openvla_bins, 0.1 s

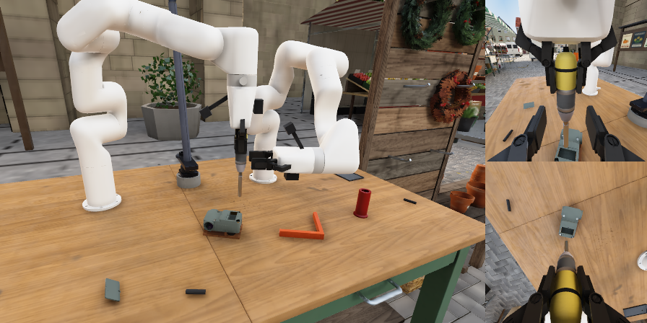R -6 -50 727, -2 94 33, -7 -33 94, 31. L 43 -4 747, -100 -1 -8, -7 -34 94, 57. Camera 480, 3 -94 -33

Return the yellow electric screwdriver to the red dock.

128 128 128 128 128 128 2 120 128 128 128 128 128 142
